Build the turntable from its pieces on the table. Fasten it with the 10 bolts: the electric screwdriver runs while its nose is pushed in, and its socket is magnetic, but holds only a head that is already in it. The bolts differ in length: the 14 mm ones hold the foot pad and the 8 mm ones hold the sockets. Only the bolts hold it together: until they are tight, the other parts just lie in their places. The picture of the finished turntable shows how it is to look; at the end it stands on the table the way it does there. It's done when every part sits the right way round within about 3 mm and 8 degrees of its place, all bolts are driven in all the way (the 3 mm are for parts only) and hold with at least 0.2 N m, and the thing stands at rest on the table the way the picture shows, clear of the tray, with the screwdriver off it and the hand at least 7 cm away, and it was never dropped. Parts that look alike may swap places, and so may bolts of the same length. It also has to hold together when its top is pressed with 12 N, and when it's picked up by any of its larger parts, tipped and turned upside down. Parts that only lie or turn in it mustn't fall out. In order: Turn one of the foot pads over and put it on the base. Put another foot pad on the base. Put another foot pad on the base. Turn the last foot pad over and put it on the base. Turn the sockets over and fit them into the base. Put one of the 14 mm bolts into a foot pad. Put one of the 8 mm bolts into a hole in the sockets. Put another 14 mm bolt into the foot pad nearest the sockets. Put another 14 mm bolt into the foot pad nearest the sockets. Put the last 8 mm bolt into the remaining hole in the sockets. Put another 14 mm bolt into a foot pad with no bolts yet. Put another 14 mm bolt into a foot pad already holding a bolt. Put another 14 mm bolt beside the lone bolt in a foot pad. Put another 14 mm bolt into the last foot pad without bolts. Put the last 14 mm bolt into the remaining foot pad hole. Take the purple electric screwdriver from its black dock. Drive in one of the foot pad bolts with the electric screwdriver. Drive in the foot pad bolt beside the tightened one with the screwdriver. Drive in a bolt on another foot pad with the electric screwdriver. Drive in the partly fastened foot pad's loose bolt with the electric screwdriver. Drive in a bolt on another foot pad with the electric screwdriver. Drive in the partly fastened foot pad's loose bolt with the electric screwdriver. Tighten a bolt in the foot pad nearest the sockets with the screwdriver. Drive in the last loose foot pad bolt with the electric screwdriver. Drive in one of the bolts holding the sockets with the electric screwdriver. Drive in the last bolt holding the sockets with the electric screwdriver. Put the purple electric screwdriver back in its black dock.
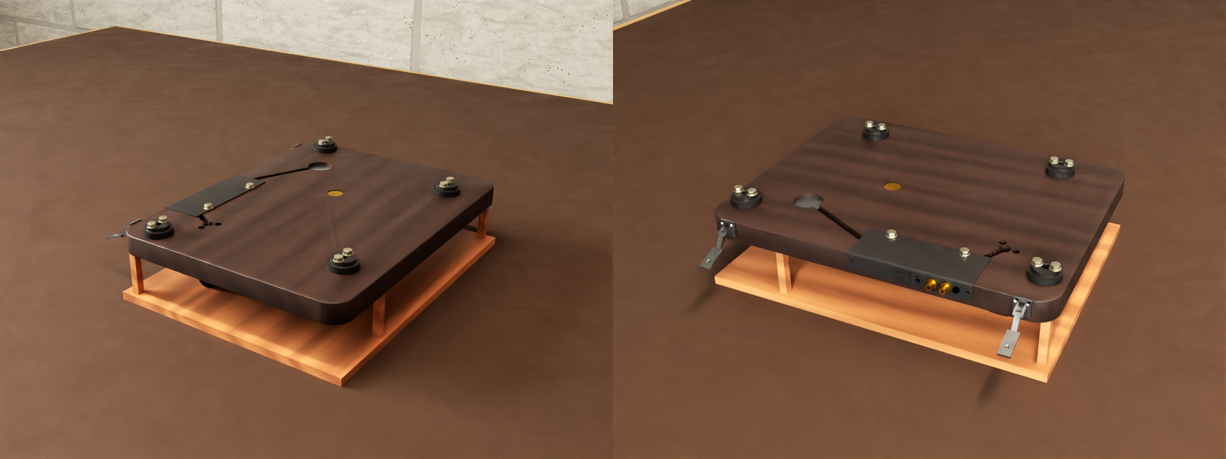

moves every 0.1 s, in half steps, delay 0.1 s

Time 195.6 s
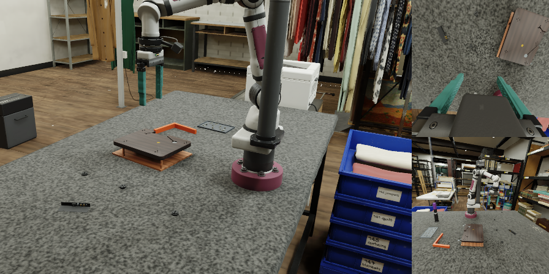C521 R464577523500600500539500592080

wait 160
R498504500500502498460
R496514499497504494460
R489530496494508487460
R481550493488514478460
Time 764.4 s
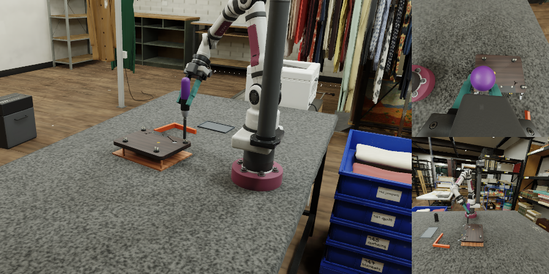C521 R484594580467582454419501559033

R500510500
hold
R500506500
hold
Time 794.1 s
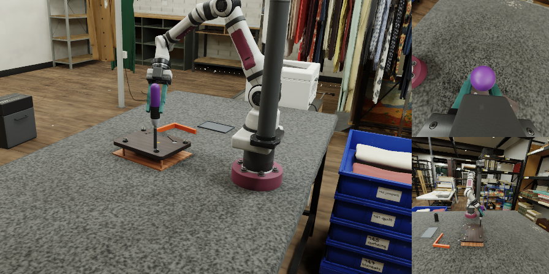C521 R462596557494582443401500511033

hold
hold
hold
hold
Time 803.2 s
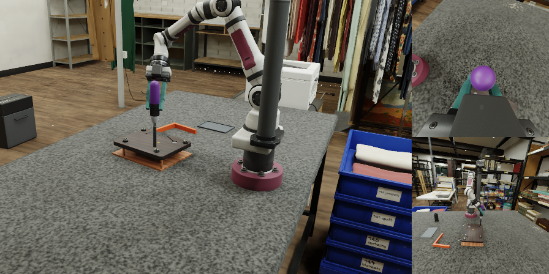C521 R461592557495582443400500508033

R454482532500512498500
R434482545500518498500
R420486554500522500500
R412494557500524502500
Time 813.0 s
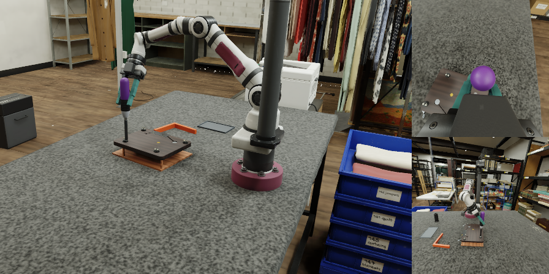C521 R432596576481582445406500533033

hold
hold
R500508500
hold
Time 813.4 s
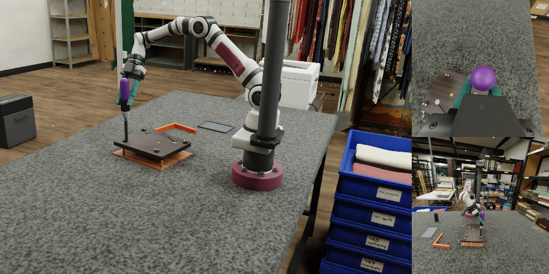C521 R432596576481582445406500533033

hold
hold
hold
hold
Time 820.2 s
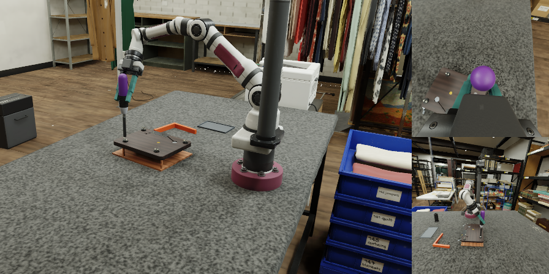C521 R430593577483582445405500530033

R498500502
R498500502
R500502500
R500504500
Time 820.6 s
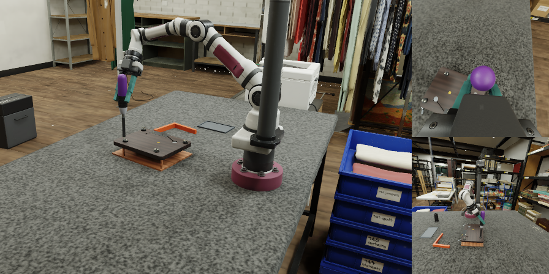C521 R430594578483582445405500530033

R500504500
R500504500
R500506500
hold
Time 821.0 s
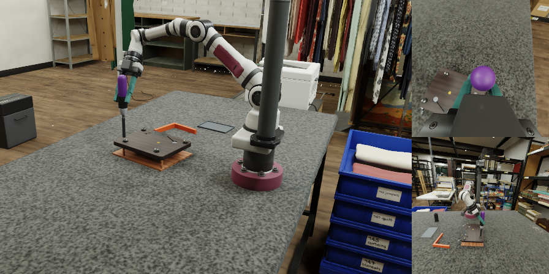C521 R430594578483582445405500530033

hold
R500506500
R500510500
R500512500
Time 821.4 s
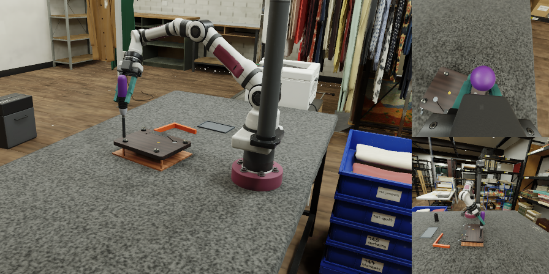C521 R430594578483582445405500530033

R500512500
hold
hold
hold
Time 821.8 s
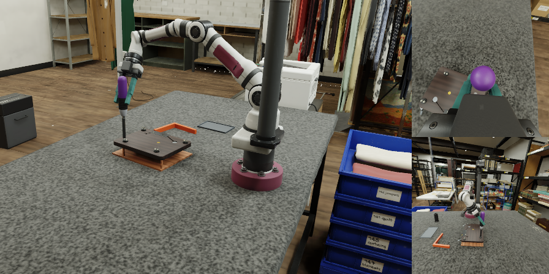C521 R430595578483582445405500530033

hold
R500508500
hold
hold
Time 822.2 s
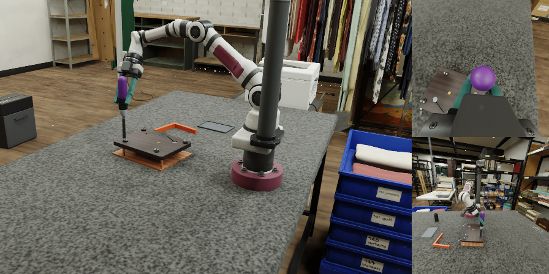C521 R430595578483582445405500530033

hold
hold
R500508500
hold
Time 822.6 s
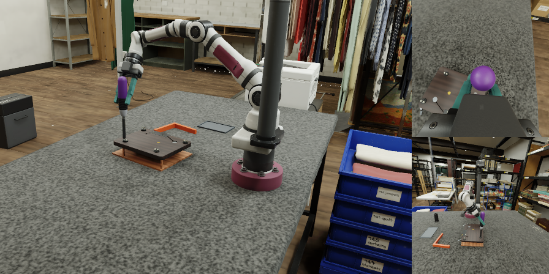C521 R430595578483582445405500530033

hold
hold
hold
hold
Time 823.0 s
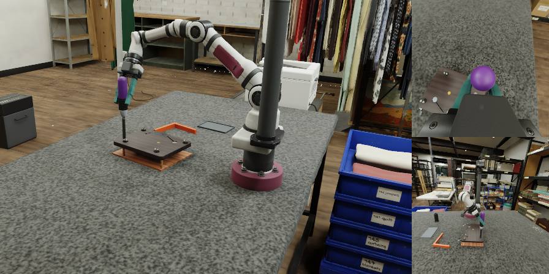C521 R430596578483582445405500530033

R500508500
hold
hold
hold
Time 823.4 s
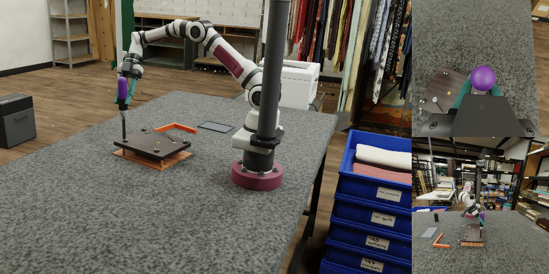C521 R430596578483582445405500530033

hold
R500508500
hold
hold
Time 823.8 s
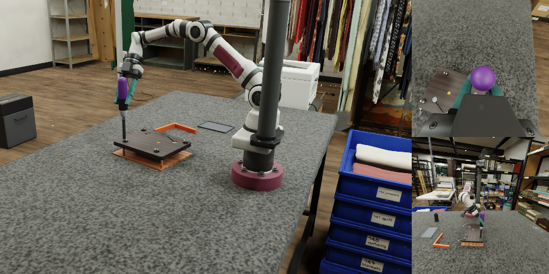C521 R430596578483582445405500530033

hold
hold
R500508500
hold
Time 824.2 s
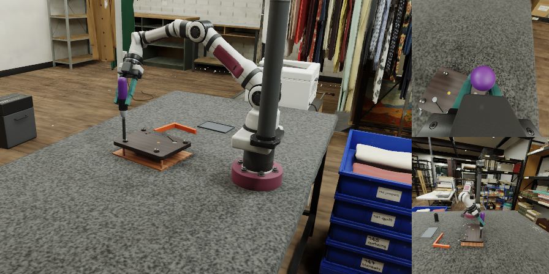C521 R430596578483582445405500530033

hold
hold
R500508500
hold
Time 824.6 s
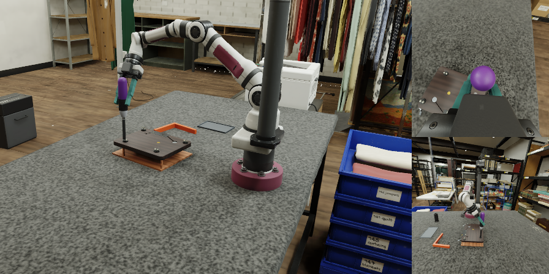C521 R430596578483582445405500530033

hold
hold
hold
hold
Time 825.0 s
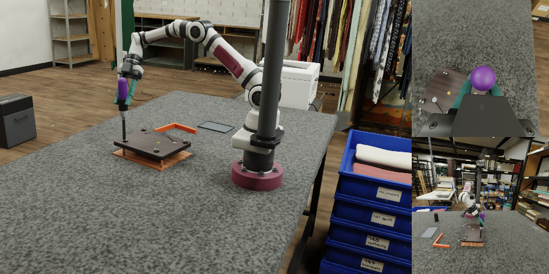C521 R430596578483582445405500530033

R500508500
hold
hold
hold
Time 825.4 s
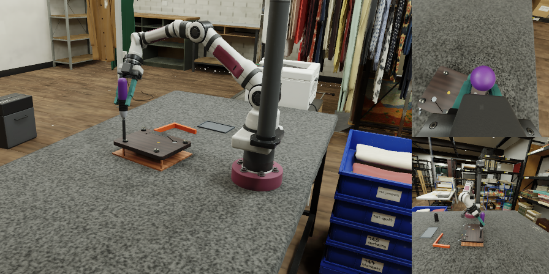C521 R430596578483582445405500530033

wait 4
R500506500
R500502500502498500500
R500498500502496500500
R500494500500494500500
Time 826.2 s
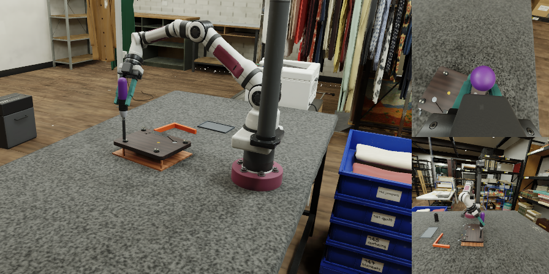C521 R430596577483582445404500529033

R500492500
R500488500
R500486500
hold
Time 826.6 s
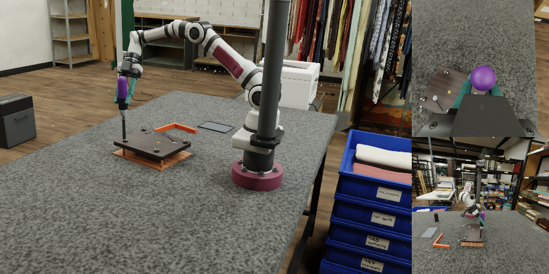C521 R430595577485582445404500527033

R500498500500498500500
R500498500
R500498500500500500500
hold
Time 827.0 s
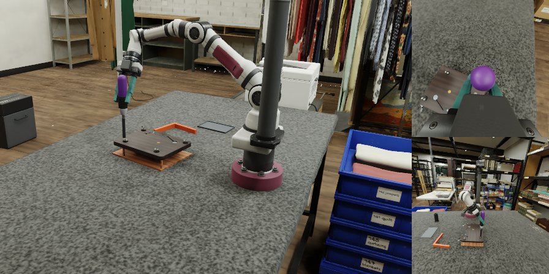C521 R430594577485582445403500526033

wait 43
R500496502
R502490502
R506486511500504500500
R513482528500510500500
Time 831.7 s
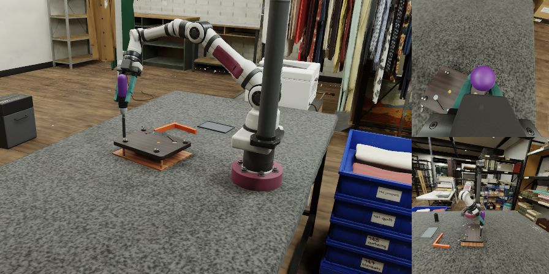C521 R430593578485582445404500527033

R522482551500516498500
R530484570500522498500
R536488583500526500500
R541494589500528500500
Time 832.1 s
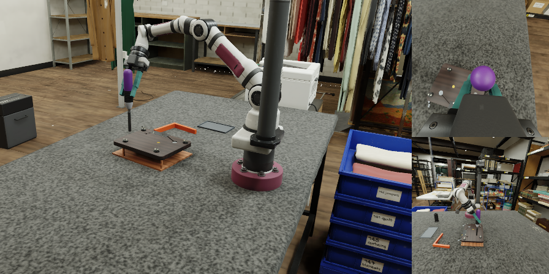C521 R435590589478582447408501539033

R538498583500526500500
R531500568502520500500
R522500547502514500500
R512502526502508500500
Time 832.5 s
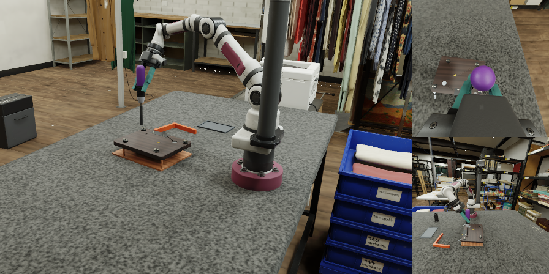C521 R443589605469582451416500554033

R506502513
hold
hold
hold
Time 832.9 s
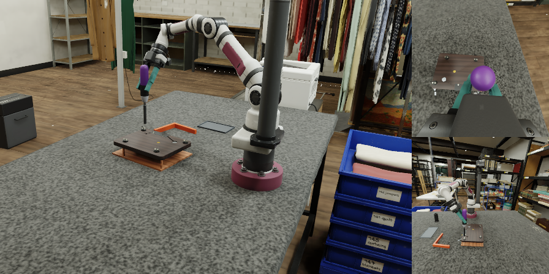C521 R444590608468582453417500556033

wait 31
R498502500
R498506500
R498510500
R498512500
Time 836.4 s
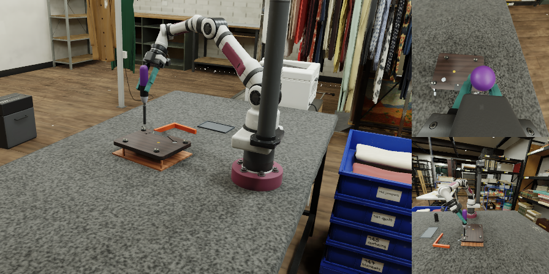C521 R444591608468582453417500556033

R498510500
R500506500
R500504500
R500502500
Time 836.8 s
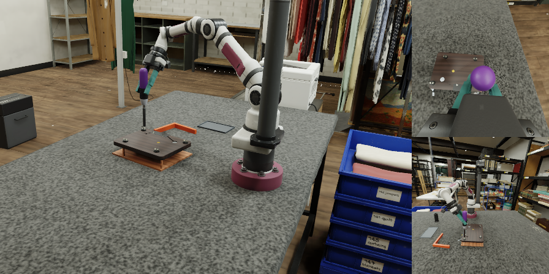C521 R443593608468582453417500556033

R500502500
R500504500
R500504500
R500506500
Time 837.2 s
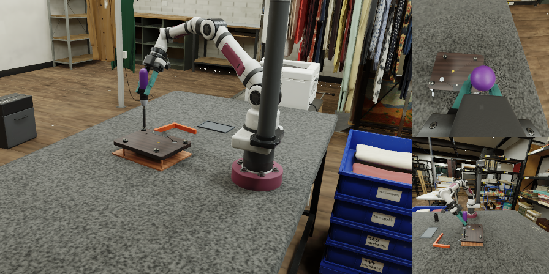C521 R443594608468582453417500556033

R500506500
hold
R500506500
R500508500
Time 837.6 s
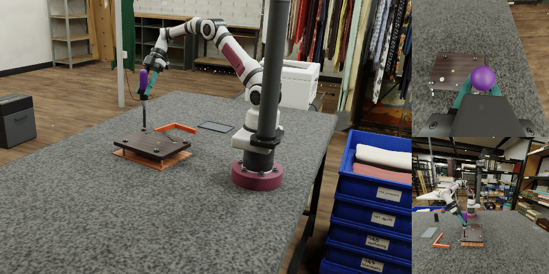C521 R443594608468582453417500556033

R500510500
R500512500
hold
hold
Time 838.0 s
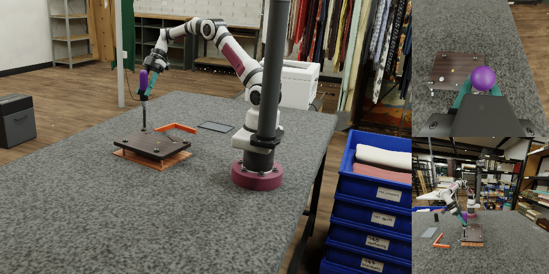C521 R443595608468582453417500556032

R500510498
hold
hold
hold
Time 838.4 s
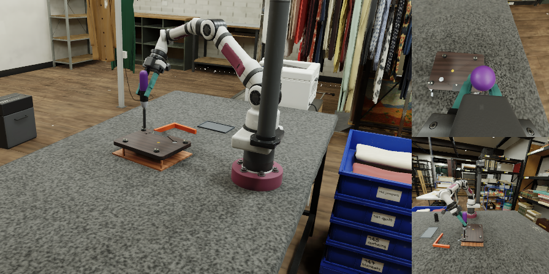C521 R443595608468582453417500556033

hold
R500508500
hold
hold
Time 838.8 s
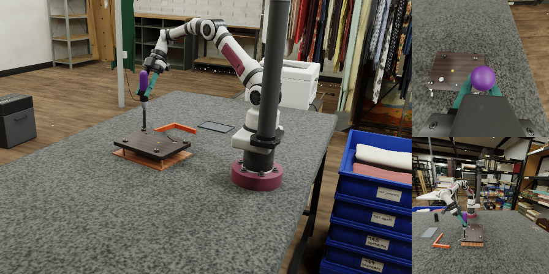C521 R443595608468582453417500556033

hold
hold
hold
hold
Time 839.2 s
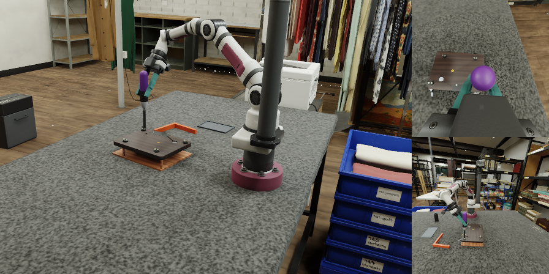C521 R443596608468582453417500556033

R500508500
hold
hold
hold
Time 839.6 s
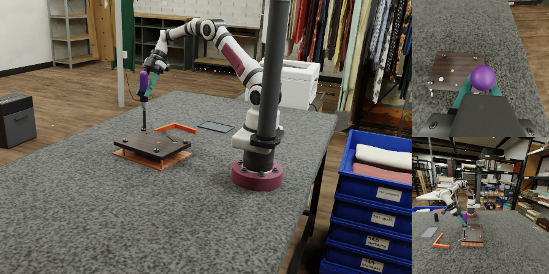C521 R443596608468582453417500556033

hold
hold
R500508500
hold
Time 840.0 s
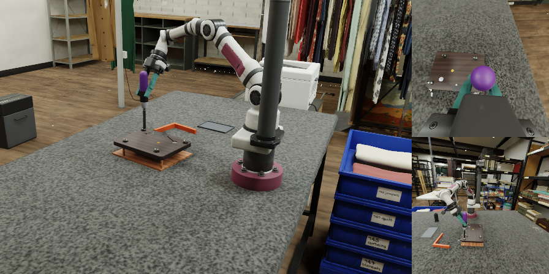C521 R443596608468582452417500556033

hold
hold
hold
hold
